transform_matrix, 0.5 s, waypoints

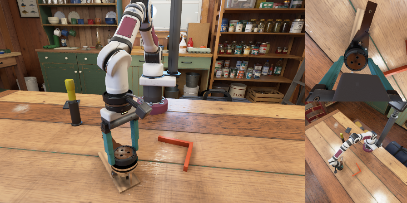R 499 -18 93, -2 2 -100, -78 63 3, 66. Camera 861 99 395, -92 -10 -38, -12 99 1
matrix: -0.627 -0.779 -0.022 0.499 -0.779 0.626 0.023 -0.018 -0.004 0.032 -0.999 0.093; gripper: 0.066

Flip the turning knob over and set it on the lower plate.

matrix: -0.627 -0.779 -0.005 0.499 -0.779 0.627 0.008 -0.018 -0.004 0.009 -1.000 0.086; gripper: 0.056
